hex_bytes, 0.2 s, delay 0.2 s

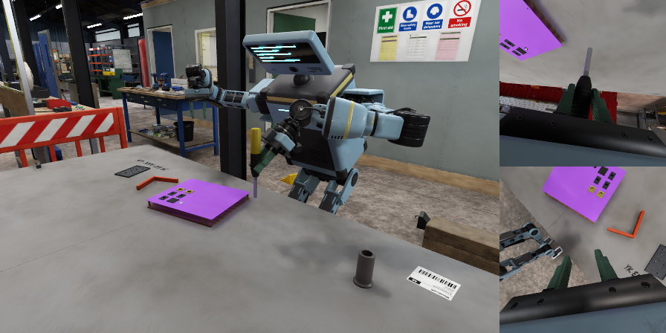R -239 229 1417, 10 92 -37, -97 0 -26, 44. L 18 291 856, -65 71 -27, 38 0 -93, 30. Base. Camera 523, 0 32 95, 100 0 0

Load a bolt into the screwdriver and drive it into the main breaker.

800800800800800800998800800800800800800FF382F634805
